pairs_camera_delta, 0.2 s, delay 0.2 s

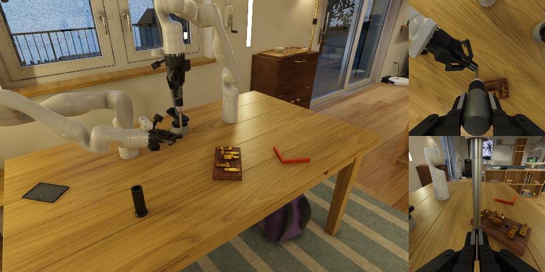R -115 0 1074, 80 -5 60, 57 37 -73, 1. L -103 -176 994, 4 88 47, 28 -46 84, 31. Camera 687, -3 -88 -48

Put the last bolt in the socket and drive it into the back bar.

R: position x=-3 y=+1 z=-2 rotation rx=+0.1 ry=+0.0 rz=-0.1 grip=+15 | L: position x=+1 y=+0 z=+0 rotation rx=-0.1 ry=+0.0 rz=+0.1 grip=-31
